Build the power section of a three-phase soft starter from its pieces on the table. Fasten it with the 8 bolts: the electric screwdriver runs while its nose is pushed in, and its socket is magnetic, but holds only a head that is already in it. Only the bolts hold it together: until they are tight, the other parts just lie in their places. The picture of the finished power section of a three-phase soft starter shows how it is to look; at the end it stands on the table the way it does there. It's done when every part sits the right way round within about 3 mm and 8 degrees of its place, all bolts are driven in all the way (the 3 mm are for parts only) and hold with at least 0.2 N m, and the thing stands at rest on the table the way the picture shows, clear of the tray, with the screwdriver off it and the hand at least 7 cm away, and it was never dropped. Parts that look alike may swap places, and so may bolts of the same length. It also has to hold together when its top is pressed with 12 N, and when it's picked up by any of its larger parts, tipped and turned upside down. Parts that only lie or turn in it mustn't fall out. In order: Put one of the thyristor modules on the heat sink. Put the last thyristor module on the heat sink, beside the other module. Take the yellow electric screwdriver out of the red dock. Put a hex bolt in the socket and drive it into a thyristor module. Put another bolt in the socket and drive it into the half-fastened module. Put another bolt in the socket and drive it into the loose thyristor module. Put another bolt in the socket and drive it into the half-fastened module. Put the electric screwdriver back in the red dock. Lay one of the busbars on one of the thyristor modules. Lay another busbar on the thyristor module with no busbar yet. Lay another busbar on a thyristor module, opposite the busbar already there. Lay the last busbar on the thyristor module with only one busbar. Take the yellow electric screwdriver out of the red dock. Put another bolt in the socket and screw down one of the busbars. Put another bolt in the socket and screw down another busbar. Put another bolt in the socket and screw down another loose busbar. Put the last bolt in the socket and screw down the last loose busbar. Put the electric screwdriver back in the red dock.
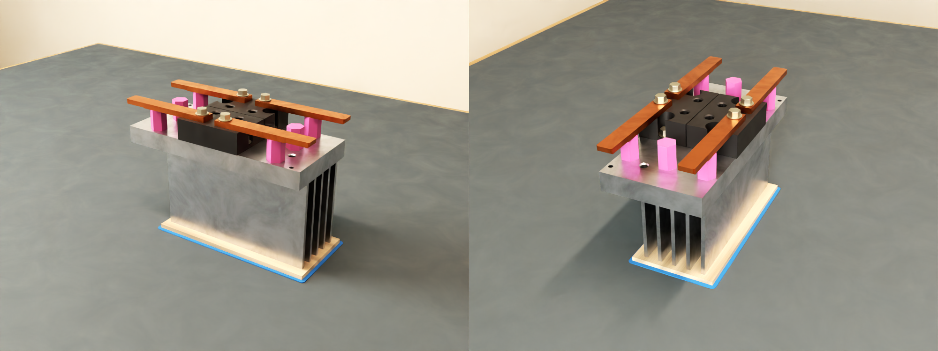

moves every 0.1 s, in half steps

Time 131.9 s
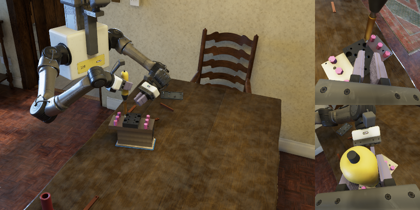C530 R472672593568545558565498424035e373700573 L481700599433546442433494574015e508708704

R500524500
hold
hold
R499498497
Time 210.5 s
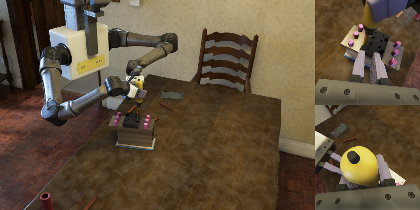C530 R489687603568544558565499424035e383707577 L481700617516546413402494479015e523664719

hold
hold
hold
hold
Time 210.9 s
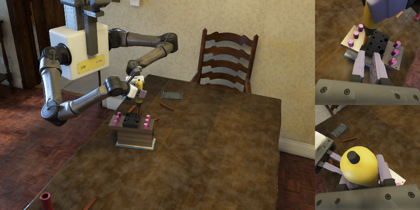C530 R489687603568544558565499424035e383707577 L481700617516546413402494479015e523664719

hold
hold
hold
R500510500
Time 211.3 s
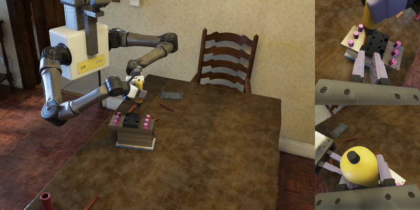C530 R489687603568545558565499424035e383707577 L481700617516546413402494479015e523664719

hold
hold
hold
hold
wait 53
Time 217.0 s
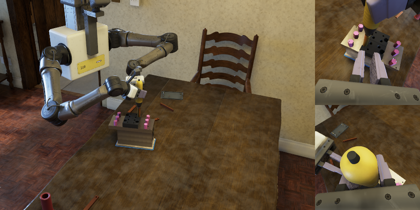C530 R489687603568544558565499424035e383707577 L481700617516546413402494479015e523664719

hold
hold
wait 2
L501500503500500500495
R500500500 L510500506496498507500
